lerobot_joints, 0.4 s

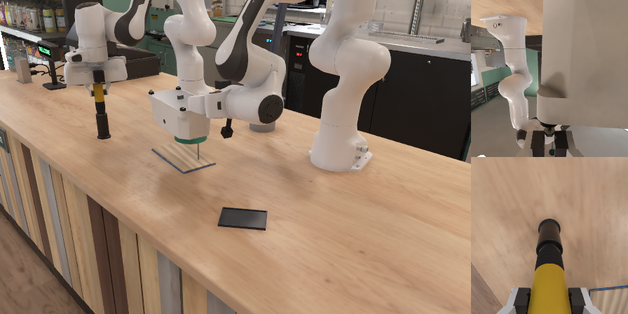R joints 1 -2 4 149 1 32 -69, 496 -321 166, 0 0 -100, -96 28 0, 32. L joints 8 0 0 156 82 84 -156, 361 119 219, -22 -96 -15, 97 -23 0, 8. Camera 1115 959 547, -65 -64 -42, -71 70 2
{"right_j1.pos": 1.3, "right_j2.pos": -1.8, "right_j3.pos": 3.7, "right_j4.pos": 149.2, "right_j5.pos": 0.8, "right_j6.pos": 32.3, "right_j7.pos": -69.4, "right_grip.pos": 40, "left_j1.pos": 8.5, "left_j2.pos": 0.4, "left_j3.pos": 0.0, "left_j4.pos": 156.0, "left_j5.pos": 82.2, "left_j6.pos": 84.1, "left_j7.pos": -156.2, "left_grip.pos": 10}

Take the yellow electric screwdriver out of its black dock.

{"right_j1.pos": 1.3, "right_j2.pos": -1.8, "right_j3.pos": 3.7, "right_j4.pos": 149.3, "right_j5.pos": 0.8, "right_j6.pos": 32.2, "right_j7.pos": -69.4, "right_grip.pos": 0, "left_j1.pos": 8.5, "left_j2.pos": 0.9, "left_j3.pos": 0.0, "left_j4.pos": 155.9, "left_j5.pos": 82.3, "left_j6.pos": 83.8, "left_j7.pos": -156.5, "left_grip.pos": 0}
